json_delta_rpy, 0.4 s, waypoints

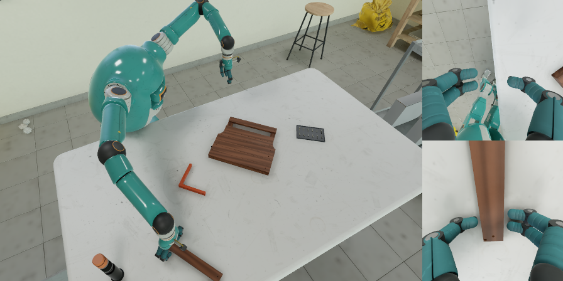R 481 -656 0, 0 0 -100, -26 -97 0, 46, tips 0 -32 130, 12 31 130, -12 31 131. L 440 300 122, 1 0 -100, 57 -82 0, 46, tips 0 32 129, 12 -31 131, -12 -31 131. Base. Camera 743 -926 1065, -20 61 -77, 95 30 -1

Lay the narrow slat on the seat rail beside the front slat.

{"right": {"position": {"x": 0.0, "y": 0.0, "z": -2.0}, "grip": 0.26, "thumb": {"thumb_x": 0.0, "thumb_y": 6.7, "thumb_z": 0.0}, "index": {"index_x": 0.0, "index_y": -7.1, "index_z": 0.0}, "middle": {"middle_x": 0.0, "middle_y": -7.0, "middle_z": 0.0}}, "left": {"position": {"x": 0.2, "y": -0.3, "z": 0.3}, "thumb": {"thumb_x": 0.0, "thumb_y": -0.1, "thumb_z": 0.0}, "index": {"index_x": 0.0, "index_y": -0.1, "index_z": -0.1}, "middle": {"middle_x": 0.0, "middle_y": -0.1, "middle_z": -0.1}}, "base": {"forward": 0.0, "left": 0.1, "turn_left": 0.0}}
